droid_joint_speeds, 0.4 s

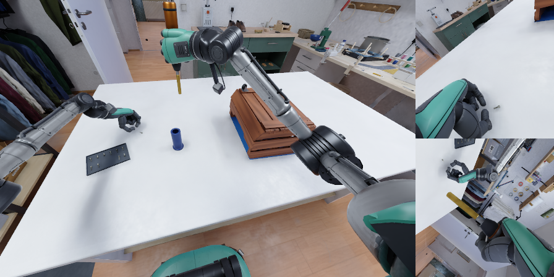R joints 67 29 -39 101 45 -47 -78, 682 -43 1104, 99 1 -13, -3 99 -15, 0, tips 35 63 103, 20 37 68, 5 36 68, -9 32 64, -22 31 62. L joints 75 26 -59 43 88 -56 -26, 696 178 780, -12 -19 -97, -84 55 0, 0, tips 17 -36 106, 18 -58 108, 6 -43 75, -10 -40 66, -21 -39 60. Torso joints 198. Base. Head -14 37. Camera 163 -21 1243, 65 -19 -74, -23 -97 4

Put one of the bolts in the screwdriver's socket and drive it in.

[0.00, 0.00, 0.00, 0.00, 0.00, 0.00, 0.00, 1.00, 0.000, 0.000, 0.000, 0.000, 0.000, 0.000, 0.000, 0.000, 0.000, 0.000, 0.000, 0.000, 0.000, 0.000, -0.003, -0.01, -0.04, 0.02, -0.06, 0.04, -0.03, -0.14, 1.00, 0.000, 0.000, 0.000, 0.000, 0.000, 0.000, 0.000, 0.000, 0.000, 0.000, 0.000, 0.000, 0.000, 0.000, 0.000, 0.000, 0.000, 0.000, 0.000, 0.00, 0.00]
